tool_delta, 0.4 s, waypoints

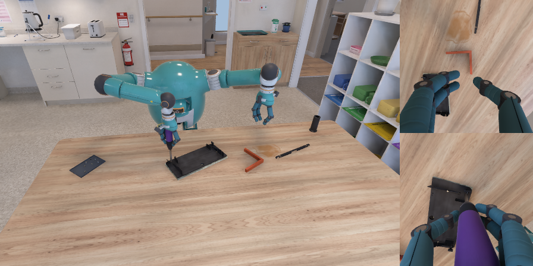R -144 679 950, -1 100 7, -79 -5 60, 24, tips 0 -19 143, 12 24 146, -12 21 145. L 294 563 970, 0 100 0, 53 0 -85, 24, tips 0 21 145, 12 -20 147, -12 -20 147. Base. Camera 1586, 0 55 84, 100 0 0

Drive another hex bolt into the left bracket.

R500500500501500500485t500525488i500474490m500478491 L500500500500500500501t500501500i500500500m500499500 B500500500
